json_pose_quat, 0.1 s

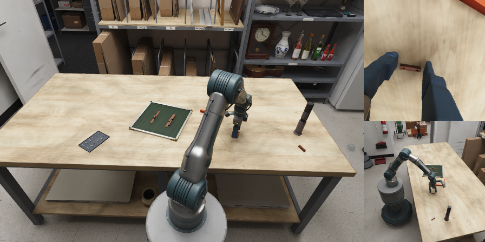R 561 -296 31, 20 -8 -98, 91 -36 22, 53. Base. Camera -472 14 926, 77 2 -63, 3 -100 1
{"arm": {"position": [0.561, -0.296, 0.031], "rotation": [0.092, 0.822, 0.558, 0.061], "gripper": 0.053}, "base": [0.000, 0.000, 0.000]}

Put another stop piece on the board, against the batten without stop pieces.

{"arm": {"position": [0.561, -0.297, 0.027], "rotation": [0.093, 0.822, 0.559, 0.061]}}
